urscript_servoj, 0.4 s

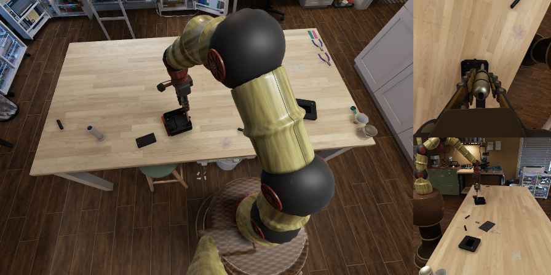R joints -25 15 31 89 -2 44 96, 558 244 227, 2 -2 -100, -93 -36 -1, 32. Torso joints 256. Base. Camera 39 191 965, 41 -4 -91, -9 -100 0
servoj([-0.4403, 0.2620, 0.5353, 1.5555, -0.0268, 0.7691, 1.6710])
rq_move(194)
set_torso([0.256])
set_base([0.000, 0.000, 0.0000])

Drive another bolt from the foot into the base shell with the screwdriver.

servoj([-0.4416, 0.2726, 0.5386, 1.5491, -0.0186, 0.7592, 1.6754])
rq_move(255)
set_base([0.000, 0.000, 0.0001])
